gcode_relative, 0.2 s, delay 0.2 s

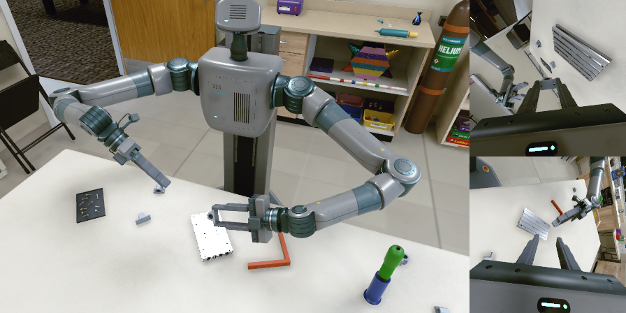R 546 -61 222, -1 74 -68, 53 58 62, 46. L 542 110 136, -1 -95 -31, 44 27 -86, 42. Base. Camera 1135 379 889, -73 -27 -63, -35 94 1

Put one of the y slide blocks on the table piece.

T1 G91 G1 X6.7 Y-1.6 Z-16.8 A10.3 B6.7 C-1.9 S45.8
T2 G91 G1 X8.1 Y-22.1 Z3.6 A-4.6 B-0.8 C0.2 S31.3
